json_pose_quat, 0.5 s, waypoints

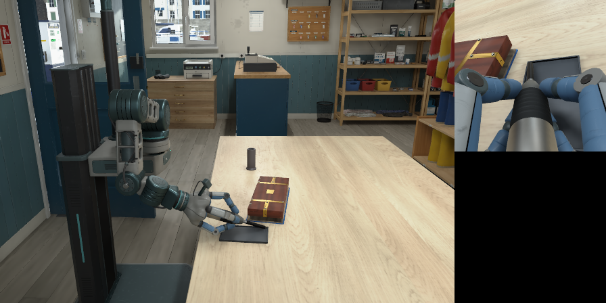R 433 -385 806, 88 17 -45, -31 -50 -81, 23, tips 0 -26 155, 28 0 155, 0 16 156, -15 0 156. Base. Camera 430 -1495 1374, -1 95 -30, 100 1 -1
{"arm": {"position": [0.433, -0.385, 0.806], "rotation": [0.324, -0.759, 0.383, -0.415], "gripper": 0.023, "thumb": [0.000, -0.026, 0.155], "index": [0.028, 0.000, 0.155], "middle": [0.000, 0.016, 0.156], "ring": [-0.015, 0.000, 0.156]}, "base": [0.000, 0.000, 0.000]}

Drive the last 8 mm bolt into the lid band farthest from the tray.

{"arm": {"position": [0.435, -0.382, 0.807], "rotation": [0.393, -0.691, 0.498, -0.345], "gripper": 0.008, "thumb": [-0.001, 0.000, 0.141], "index": [-0.012, -0.007, 0.129], "middle": [-0.003, -0.016, 0.133], "ring": [0.021, -0.009, 0.128]}}
